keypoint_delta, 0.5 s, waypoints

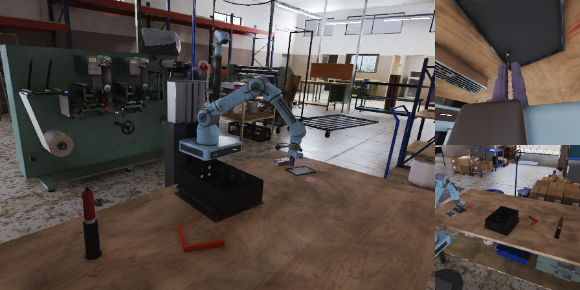R 441 520 1485, -7 100 -1, 17 0 -98, 6. Base. Camera 559, 1 28 96, 100 -4 0

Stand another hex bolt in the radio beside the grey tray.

R504495565449490468458489480 B500500500
